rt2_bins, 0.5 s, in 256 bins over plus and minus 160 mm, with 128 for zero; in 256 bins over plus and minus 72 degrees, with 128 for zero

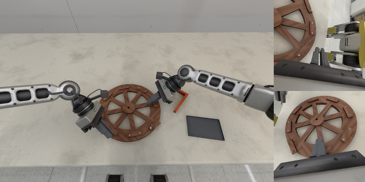R 430 -64 38, -16 65 -74, 97 23 0, 0. L 266 106 74, -43 -56 -71, -86 2 51, 6. Base. Head 0 53. Camera 114 0 542, 60 0 -80, 0 -100 0

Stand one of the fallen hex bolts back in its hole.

0 128 128 128 128 128 128 255 138 125 123 169 149 175 254 128 128 128 128 128
